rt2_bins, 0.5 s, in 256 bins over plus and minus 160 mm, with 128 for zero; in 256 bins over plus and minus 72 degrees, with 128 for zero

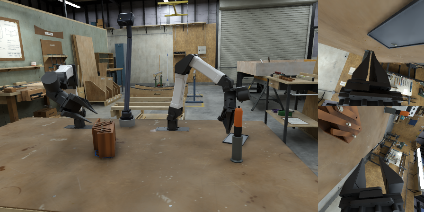R 509 24 193, 22 86 -47, -31 52 80, 40. L 253 594 57, 69 -5 -72, -7 99 -14, 6. Camera 1331 450 419, -96 -17 -21, -17 99 -3

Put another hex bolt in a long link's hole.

0 131 128 123 127 129 127 118 162 46 154 93 141 141 255
